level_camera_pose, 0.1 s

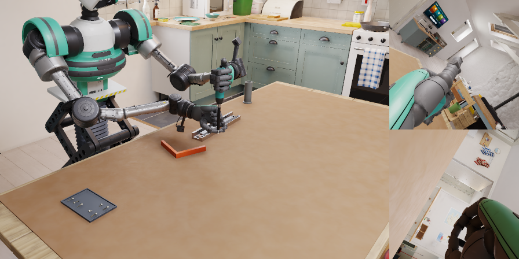R 92 533 1177, 33 19 -92, 94 0 34, 0, tips 18 40 106, 19 52 108, 7 45 63, -10 43 56, -22 42 51. L 35 316 1158, -90 -5 -43, -44 2 90, 0, tips 65 -95 79, 22 -47 82, 5 -45 82, -11 -39 79, -30 -52 78. Base. Camera 658, 0 41 91, 100 -1 0
R523633544533519408594500534000t500500500i500500500m500500500r500500500l500500500 L509579539410495457456502590000t500500500i500500500m500500500r500500500l500500500 B500500500

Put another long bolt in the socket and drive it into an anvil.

Rt503517489i503486490m500500501 L509579539410496457457502590000t499500500i500500497m500499496r500499496
